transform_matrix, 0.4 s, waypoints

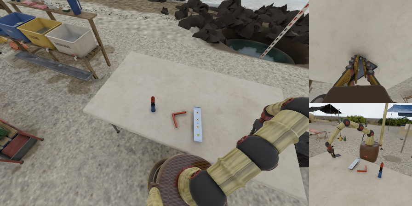R 421 -532 35, -38 -9 -92, 25 -97 -1, 14. Base. Camera 46 194 970, 52 9 -85, 16 -99 0
matrix: 0.893 0.246 -0.377 0.421 0.230 -0.969 -0.086 -0.532 -0.387 -0.010 -0.922 0.035; gripper: 0.014
base: 0.000 0.000 0.000

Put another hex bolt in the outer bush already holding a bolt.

matrix: 0.816 0.220 -0.534 0.420 0.182 -0.975 -0.125 -0.533 -0.548 0.005 -0.836 0.031
